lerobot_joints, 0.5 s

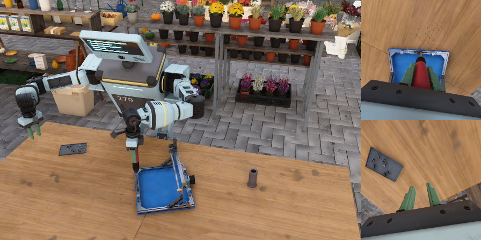R joints 103 64 -61 101 -95 103 -36, 502 -396 162, 0 1 -100, 94 -33 0, 30. L joints 127 36 -90 89 94 -92 158, 573 196 189, 5 0 -100, -97 -25 -5, 31. Torso joints 365. Base. Camera 1747 778 1190, -81 -25 -53, -28 96 -2
{"right_j1.pos": 102.6, "right_j2.pos": 64.2, "right_j3.pos": -61.3, "right_j4.pos": 100.8, "right_j5.pos": -95.1, "right_j6.pos": 103.4, "right_j7.pos": -36.4, "right_grip.pos": 27, "left_j1.pos": 127.5, "left_j2.pos": 36.2, "left_j3.pos": -90.4, "left_j4.pos": 89.0, "left_j5.pos": 94.3, "left_j6.pos": -92.4, "left_j7.pos": 157.7, "left_grip.pos": 28, "t1.pos": 364.7, "forward.pos": 0.0, "left.pos": 0.0, "turn_left.pos": 0.0}

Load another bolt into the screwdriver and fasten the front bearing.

{"right_j1.pos": 102.6, "right_j2.pos": 64.2, "right_j3.pos": -61.3, "right_j4.pos": 100.8, "right_j5.pos": -95.1, "right_j6.pos": 103.4, "right_j7.pos": -36.3, "right_grip.pos": 27, "left_j1.pos": 126.3, "left_j2.pos": 36.2, "left_j3.pos": -90.7, "left_j4.pos": 89.0, "left_j5.pos": 93.3, "left_j6.pos": -91.4, "left_j7.pos": 157.6, "left_grip.pos": 0, "t1.pos": 364.8, "forward.pos": 0.0, "left.pos": 0.0, "turn_left.pos": 0.0}
